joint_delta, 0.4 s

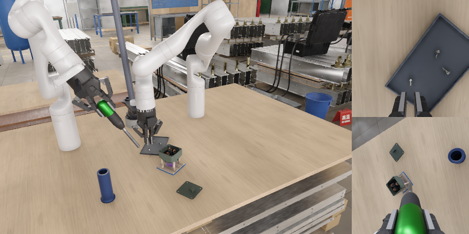R joints 20 3 26 115 -36 61 8, 406 -205 290, 14 47 -87, -23 -84 -49, 32. L joints 19 57 -66 108 61 60 68, 284 -30 63, 0 0 -100, 1 100 0, 10. Camera 1184 -330 605, -82 39 -43, 45 89 -3

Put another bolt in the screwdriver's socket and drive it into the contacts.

R499499500500499501501468 L502513504504518495493500
